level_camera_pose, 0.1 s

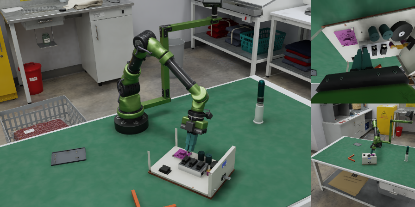R 104 820 1185, -20 94 -26, 82 2 -58, 5. Camera 905, -2 46 89, 100 4 0
R526705546480594474582502442005

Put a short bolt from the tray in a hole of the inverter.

R527708546480594472582500442006
